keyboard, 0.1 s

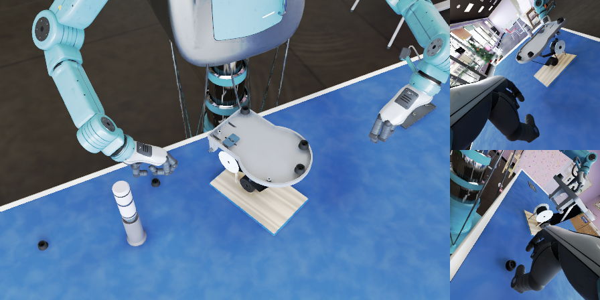R -178 938 669, 0 100 0, 99 0 10, 21, tips 17 22 106, 17 72 108, 6 44 74. L 374 788 677, 0 100 0, 76 0 65, 21, tips 17 -22 106, 17 -72 108, 6 -43 74. Base. Camera 980, 0 78 63, 100 0 0

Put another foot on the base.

R> f2 L> x1
